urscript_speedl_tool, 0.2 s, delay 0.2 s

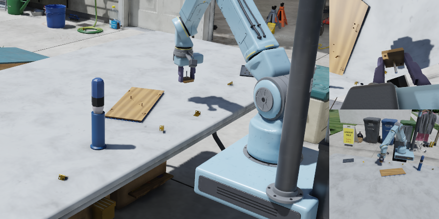R 86 594 1803, 0 100 0, 84 0 53, 39. Base. Camera 680, 1 37 93, 100 -4 0

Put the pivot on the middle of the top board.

speedl(in_tool([0.064, -0.179, 0.004, 0.00, -0.01, -0.89]), a=5)
rq_move(151)
set_base([0.000, 0.000, 0.00])
